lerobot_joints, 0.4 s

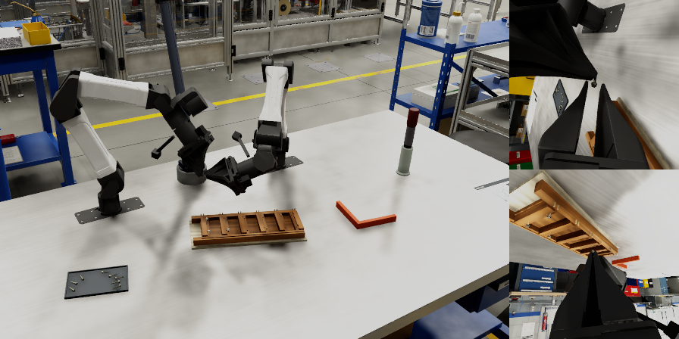R joints 70 -23 126 43 109 14, 193 -66 130, 49 38 -79, -73 67 -12, 2. L joints 40 11 119 19 27 51, 212 -42 129, -38 -83 -40, -11 47 -88, 15. Camera 1417 -640 873, -75 47 -48, 52 85 2
{"right_j1.pos": 70.1, "right_j2.pos": -23.1, "right_j3.pos": 125.9, "right_j4.pos": 43.5, "right_j5.pos": 109.1, "right_j6.pos": 14.5, "right_grip.pos": 2, "left_j1.pos": 39.5, "left_j2.pos": 11.4, "left_j3.pos": 119.5, "left_j4.pos": 18.6, "left_j5.pos": 27.4, "left_j6.pos": 50.9, "left_grip.pos": 20}

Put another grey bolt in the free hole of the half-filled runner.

{"right_j1.pos": 70.1, "right_j2.pos": -23.1, "right_j3.pos": 125.9, "right_j4.pos": 43.5, "right_j5.pos": 109.1, "right_j6.pos": 14.5, "right_grip.pos": 0, "left_j1.pos": 40.2, "left_j2.pos": 11.4, "left_j3.pos": 120.2, "left_j4.pos": 16.8, "left_j5.pos": 28.0, "left_j6.pos": 52.3, "left_grip.pos": 20}
